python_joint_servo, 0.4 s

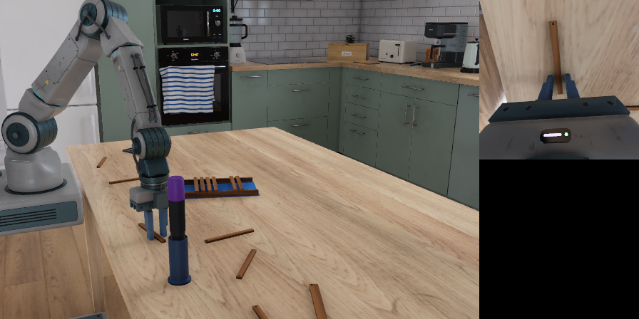R joints 33 35 -26 119 28 33 -1, 315 -357 12, 0 0 -100, 98 20 0, 23. Torso joints 430. Base. Camera 53 -1487 513, 38 89 -27, 92 -39 0
arm.servo_j([0.576, 0.606, -0.458, 2.071, 0.488, 0.569, -0.013])
arm.gripper.move(0.023)
torso.move(0.430)
base.move(0.000, 0.000, 0.000)

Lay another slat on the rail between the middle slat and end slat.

arm.servo_j([0.573, 0.601, -0.462, 2.071, 0.483, 0.574, -0.010])
